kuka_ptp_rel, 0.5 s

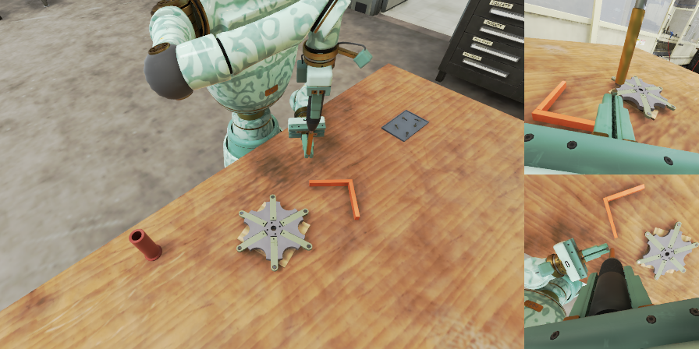R joints 107 32 -84 104 140 -121 70, 462 -117 294, 0 1 -100, 71 -71 0, 35. L joints 18 11 -59 107 -23 -35 -126, 444 -104 108, 76 -63 -17, -64 -77 0, 3. Torso joints 297. Base. Camera 806 -522 712, -51 34 -79, 63 77 -7

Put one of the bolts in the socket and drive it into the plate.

R: GRIP(25.2)
L: PTP_REL {A1 1.60, A2 -1.70, A3 -0.53, A4 -1.26, A5 2.79, A6 -1.82, A7 0.05}
L: GRIP(0.2)
